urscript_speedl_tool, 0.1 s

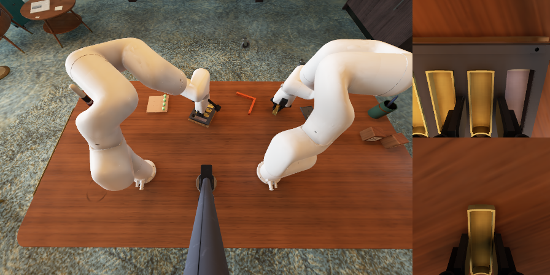R 446 755 556, 0 100 0, 90 0 -44, 22. L -22 735 513, 0 100 0, -40 0 -92, 30. Camera 786, 0 91 42, 100 0 0

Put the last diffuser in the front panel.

speedl(in_tool([0.000, 0.000, -0.040, 0.00, 0.00, 0.00]), a=5) # right
rq_move(216) # right
speedl(in_tool([0.001, 0.001, -0.040, 0.00, 0.00, 0.00]), a=5) # left
rq_move(167) # left
